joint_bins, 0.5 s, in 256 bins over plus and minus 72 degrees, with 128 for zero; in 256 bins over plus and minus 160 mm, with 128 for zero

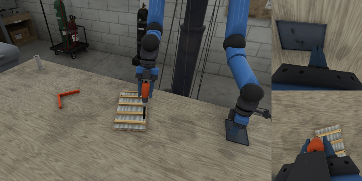R joints -17 27 78 -1 -84 0, 654 -46 200, 35 8 -93, 29 -96 3, 39. L joints 17 24 58 0 -82 -108, 545 360 42, -1 1 -100, 100 -2 -1, 2. Torso joints 762. Base. Camera 1239 183 665, -74 -35 -58, -43 90 1

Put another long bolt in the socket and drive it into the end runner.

128 128 126 128 130 128 3 128 128 128 128 128 128 1 128 128 128 128
